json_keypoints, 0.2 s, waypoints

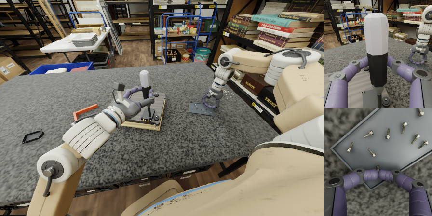R 386 -539 761, 0 8 -100, 98 19 2, 0, tips 0 -7 129, 0 7 130. L 422 -152 1010, 56 -82 -12, -82 -57 1, 25, tips 0 21 145, 0 -21 146. Base. Head -29 46. Camera 104 -43 1258, 61 -34 -72, -49 -87 0
{"right": {"points": [386.3, -549.2, 880.6, 376.6, -541.4, 760.9, 396.3, -537.6, 761.2], "thumb": [0.0, -7.1, 129.5], "index": [0.0, 6.7, 130.2]}, "left": {"points": [354.6, -53.7, 1024.9, 403.9, -164.5, 1010.7, 440.9, -138.8, 1010.0], "thumb": [0.0, 21.0, 145.0], "index": [0.0, -20.6, 146.1]}, "base": [0.0, 0.0, 0.000], "head": [-0.513, 0.796]}

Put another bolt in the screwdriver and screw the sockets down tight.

{"right": {"points": [386.1, -549.4, 885.6, 376.2, -541.7, 765.9, 395.8, -537.9, 766.2], "thumb": [0.0, -5.2, 128.5], "index": [0.0, 3.2, 128.6]}, "left": {"points": [354.5, -53.6, 1025.2, 410.0, -160.2, 1010.9, 434.6, -143.0, 1010.5], "thumb": [0.0, -8.5, 130.6], "index": [0.0, 22.4, 121.1]}}
